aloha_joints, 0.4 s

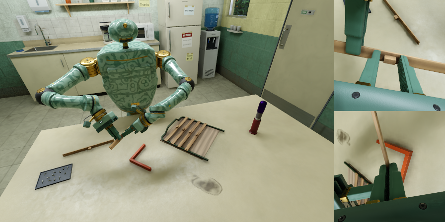R joints 84 46 -78 110 -132 64 68, 574 -114 159, 45 45 -77, -20 -79 -58, 3. L joints 85 18 -84 73 142 -65 112, 533 -73 148, -20 -79 -58, -87 41 -26, 30. Torso joints 257. Base. Camera 1198 -11 692, -81 19 -55, 25 97 -3
[1.491, 0.311, -1.467, 1.270, 2.476, -1.135, 1.963, 0.27, 1.467, 0.807, -1.369, 1.912, -2.306, 1.123, 1.194, 0.03, 0.257, 0.000, 0.000, 0.000]

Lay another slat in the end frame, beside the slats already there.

[1.489, 0.308, -1.465, 1.265, 2.478, -1.138, 1.961, 0.16, 1.467, 0.807, -1.369, 1.911, -2.306, 1.123, 1.194, 0.04, 0.257, 0.000, 0.000, -0.001]
